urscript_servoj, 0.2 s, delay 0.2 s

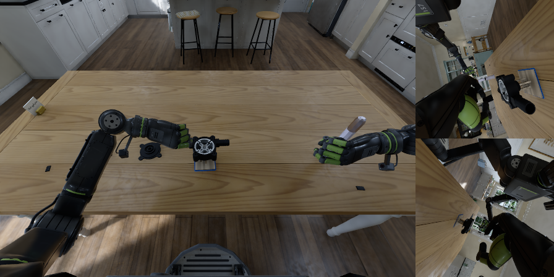R joints 44 82 -60 86 -18 78 -3, 417 -333 191, 64 69 -33, -74 68 -1, 10, tips 18 29 106, 18 64 108, 6 43 74, -10 41 66, -21 39 59. L joints 27 28 -18 104 93 -75 -120, 477 67 171, 63 -60 -49, 67 74 -4, 3, tips 18 -34 106, 18 -60 108, 7 -45 63, -10 -43 56, -22 -42 51. Torso joints 398. Base. Head 0 50. Camera 99 -2 602, 64 0 -77, 0 -100 0
servoj([0.7655, 1.4279, -1.0522, 1.5059, -0.3176, 1.3671, -0.0469]) # right
rq_move(230) # right
set_thumb([0.018, 0.029, 0.106]) # right
set_index([0.018, 0.064, 0.108]) # right
set_middle([0.006, 0.043, 0.074]) # right
set_ring([-0.010, 0.041, 0.066]) # right
set_little([-0.021, 0.039, 0.059]) # right
servoj([0.4668, 0.4855, -0.3210, 1.8083, 1.6188, -1.3116, -2.0964]) # left
rq_move(248) # left
set_thumb([0.018, -0.034, 0.106]) # left
set_index([0.018, -0.060, 0.108]) # left
set_middle([0.007, -0.045, 0.063]) # left
set_ring([-0.010, -0.043, 0.056]) # left
set_little([-0.022, -0.042, 0.051]) # left
set_torso([0.398])
set_base([0.000, 0.000, 0.0000])
set_head([0.0003, 0.8715])

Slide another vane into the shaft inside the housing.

servoj([0.7652, 1.4299, -1.0521, 1.5105, -0.3170, 1.3644, -0.0468]) # right
set_little([-0.021, 0.040, 0.059]) # right
servoj([0.4282, 0.3599, -0.3666, 1.7030, 1.5698, -1.1977, -2.3506]) # left
rq_move(255) # left
set_thumb([0.018, -0.039, 0.104]) # left
set_index([0.019, -0.056, 0.106]) # left
set_little([-0.021, -0.041, 0.052]) # left
